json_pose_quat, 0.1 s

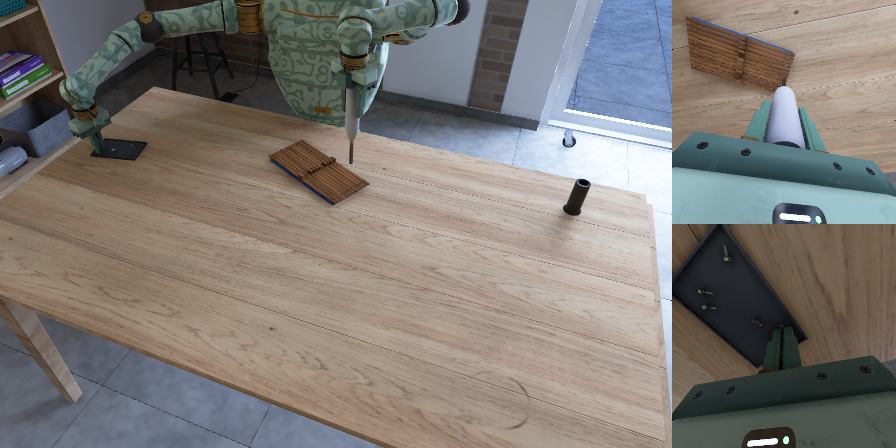R 483 -656 15, 0 1 -100, 93 -38 0, 2. L 543 151 275, 0 0 -100, 56 83 0, 36. Base. Camera 1688 298 948, -72 -12 -68, -17 99 1
{"right": {"position": [0.483, -0.656, 0.015], "rotation": [0.002, -0.830, -0.557, -0.001], "gripper": 0.002}, "left": {"position": [0.543, 0.151, 0.275], "rotation": [0.001, -0.295, -0.956, 0.001], "gripper": 0.036}, "base": [0.000, 0.000, 0.000]}

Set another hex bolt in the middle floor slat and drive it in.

{"right": {"gripper": 0.000}, "left": {"position": [0.543, 0.152, 0.277], "gripper": 0.026}}
